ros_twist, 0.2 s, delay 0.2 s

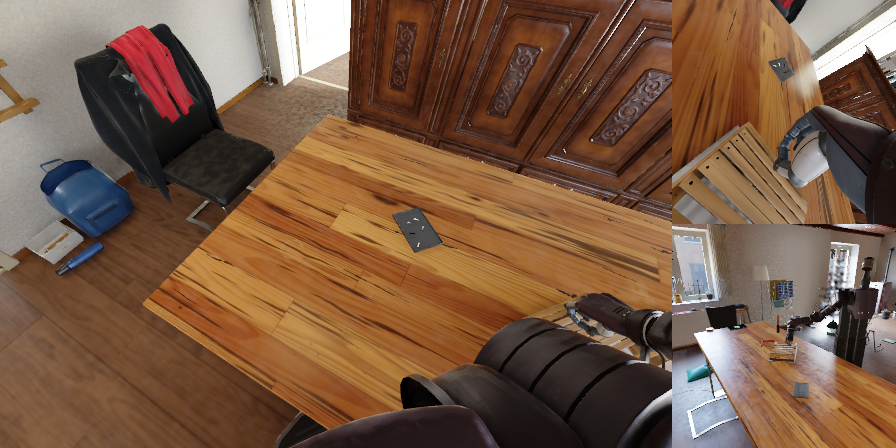R 97 -565 132, -1 -18 -98, 100 4 -2, 0, tips 14 34 90, 16 45 91, 5 37 57, -8 35 50, -18 34 45. Base. Head -24 53. Camera 115 -34 735, 55 -24 -80, -41 -91 0

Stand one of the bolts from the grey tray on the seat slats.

twist: {linear: {x: -0.013, y: -0.004, z: 0.003}, angular: {x: 0.00, y: 0.00, z: 0.00}}
gripper: {position: 0.000}
thumb: {thumb_x: 0.000, thumb_y: 0.000, thumb_z: 0.000}
index: {index_x: 0.000, index_y: 0.000, index_z: 0.000}
middle: {middle_x: 0.000, middle_y: 0.000, middle_z: 0.000}
ring: {ring_x: 0.000, ring_y: 0.000, ring_z: 0.000}
little: {little_x: 0.000, little_y: 0.000, little_z: 0.000}
cmd_vel: {linear: {x: 0.000, y: 0.000}, angular: {z: 0.00}}
head: {pan: 0.00, tilt: 0.00}
